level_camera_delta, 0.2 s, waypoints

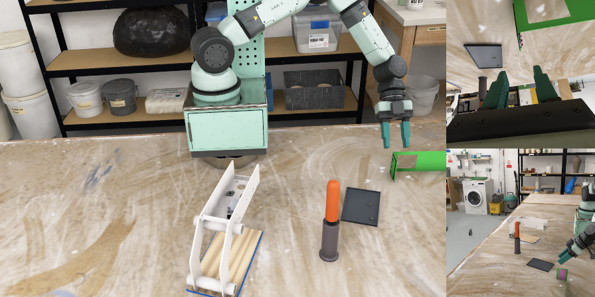R 450 691 1053, -3 75 -66, 100 0 -5, 44. Camera 1579, -4 54 84, 100 8 0

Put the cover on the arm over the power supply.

R501502502498501500495
